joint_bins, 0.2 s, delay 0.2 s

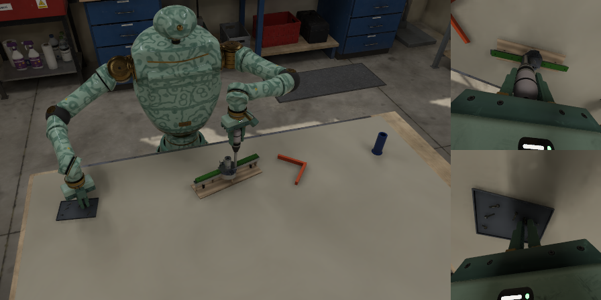R joints 47 64 -40 88 -144 106 143, 485 -466 22, 1 0 -100, -32 95 0, 9. L joints 100 36 -77 105 137 -127 -51, 491 146 218, 0 -1 -100, 26 -97 1, 36. Torso joints 248. Base. Camera 1556 -194 1159, -72 20 -66, 27 96 0

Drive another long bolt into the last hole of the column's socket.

128 127 128 127 128 127 128 22 128 128 128 128 127 128 128 61 128 128 128 128
